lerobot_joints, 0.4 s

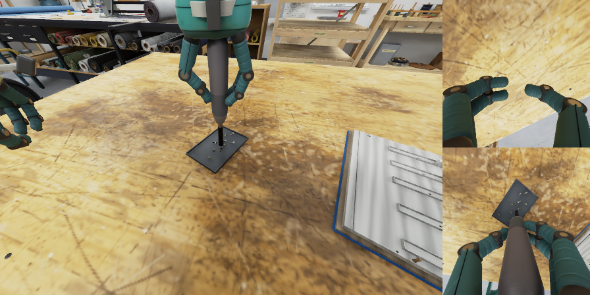R joints 105 19 -89 83 -87 75 -21, 429 92 157, 9 -1 -100, 29 -96 3, 21, tips 0 -19 143, 12 20 146, -12 19 146. L joints 45 102 -64 122 -93 60 -97, 300 436 88, -2 1 -100, -66 -75 1, 23, tips 0 21 130, 12 -19 130, -12 -19 130. Torso joints 480. Base. Head 15 45. Camera 187 21 277, 68 18 -71, 26 -97 0
{"right_j1.pos": 105.0, "right_j2.pos": 18.6, "right_j3.pos": -88.9, "right_j4.pos": 83.2, "right_j5.pos": -87.4, "right_j6.pos": 75.2, "right_j7.pos": -21.1, "right_grip.pos": 17, "right_thumb_x.pos": 0.0, "right_thumb_y.pos": -18.6, "right_thumb_z.pos": 143.4, "right_index_x.pos": 11.5, "right_index_y.pos": 19.8, "right_index_z.pos": 145.6, "right_middle_x.pos": -11.5, "right_middle_y.pos": 19.2, "right_middle_z.pos": 145.7, "left_j1.pos": 45.3, "left_j2.pos": 102.3, "left_j3.pos": -64.1, "left_j4.pos": 121.5, "left_j5.pos": -93.2, "left_j6.pos": 60.2, "left_j7.pos": -96.7, "left_grip.pos": 18, "left_thumb_x.pos": 0.0, "left_thumb_y.pos": 21.1, "left_thumb_z.pos": 129.7, "left_index_x.pos": 11.5, "left_index_y.pos": -19.3, "left_index_z.pos": 130.3, "left_middle_x.pos": -11.5, "left_middle_y.pos": -19.3, "left_middle_z.pos": 130.4, "t1.pos": 480.3, "forward.pos": 0.0, "left.pos": 0.0, "turn_left.pos": 0.0, "pan.pos": 15.1, "tilt.pos": 45.0}

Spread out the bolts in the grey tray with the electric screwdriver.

{"right_j1.pos": 105.5, "right_j2.pos": 17.3, "right_j3.pos": -88.9, "right_j4.pos": 85.4, "right_j5.pos": -87.8, "right_j6.pos": 75.2, "right_j7.pos": -17.4, "right_grip.pos": 5, "right_thumb_x.pos": 0.0, "right_thumb_y.pos": 4.2, "right_thumb_z.pos": 132.5, "right_index_x.pos": 11.5, "right_index_y.pos": -1.0, "right_index_z.pos": 137.4, "right_middle_x.pos": -11.5, "right_middle_y.pos": 1.4, "right_middle_z.pos": 138.8, "left_j1.pos": 45.2, "left_j2.pos": 102.3, "left_j3.pos": -64.1, "left_j4.pos": 121.6, "left_j5.pos": -93.3, "left_j6.pos": 60.2, "left_j7.pos": -96.7, "left_grip.pos": 18, "left_thumb_x.pos": 0.0, "left_thumb_y.pos": 21.1, "left_thumb_z.pos": 129.7, "left_index_x.pos": 11.5, "left_index_y.pos": -19.5, "left_index_z.pos": 130.5, "left_middle_x.pos": -11.5, "left_middle_y.pos": -19.4, "left_middle_z.pos": 130.4, "t1.pos": 480.4, "forward.pos": -0.1, "left.pos": -0.1, "turn_left.pos": 0.0, "pan.pos": 14.9, "tilt.pos": 45.0}
